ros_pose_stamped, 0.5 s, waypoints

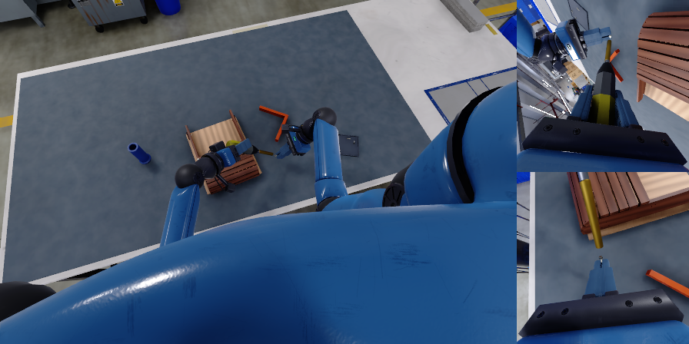R 440 -209 62, 0 58 -81, 100 0 0, 2. L 451 -68 194, 50 -73 -47, 35 66 -66, 38. Base. Camera 85 -16 880, 35 -10 -93, -28 -96 0
right_pose: {position: {x: 0.4405, y: -0.2093, z: 0.0616}, orientation: {x: -0.673, y: -0.674, z: -0.214, w: 0.216}}
right_gripper: {position: 0.0016}
left_pose: {position: {x: 0.4511, y: -0.0678, z: 0.1942}, orientation: {x: 0.052, y: 0.856, z: -0.406, w: 0.316}}
left_gripper: {position: 0.0378}
base: {forward: 0.0000, left: 0.0000, turn_left: 0.000}

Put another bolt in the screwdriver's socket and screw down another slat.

right_pose: {position: {x: 0.4403, y: -0.2092, z: 0.0618}, orientation: {x: -0.673, y: -0.674, z: -0.215, w: 0.216}}
right_gripper: {position: 0.0002}
left_pose: {position: {x: 0.4483, y: -0.0767, z: 0.1832}, orientation: {x: 0.052, y: 0.855, z: -0.407, w: 0.316}}
left_gripper: {position: 0.0280}
base: {forward: 0.0000, left: 0.0001, turn_left: 0.000}
